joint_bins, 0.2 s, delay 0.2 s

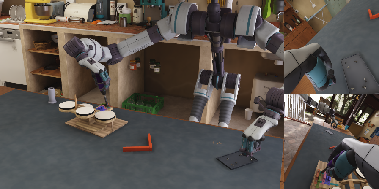R joints 58 57 -11 92 104 -94 -51, 646 -426 950, -12 18 -98, 31 94 14, 25, tips 23 36 153, 33 80 154, 9 83 153. L joints 72 59 -47 96 66 -56 3, 781 362 830, 0 0 -100, -91 42 0, 0, tips 24 -44 134, 27 -72 136, 9 -54 93. Torso joints 420. Base. Camera 2017 472 1547, -84 -41 -37, -44 90 0

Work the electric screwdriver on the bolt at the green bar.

132 126 126 124 130 121 120 21 128 128 128 128 128 128 128 128 128 128 128 128 128 128 128 128 0 128 128 128 128 128 128 128 128 128 128 128 128 128
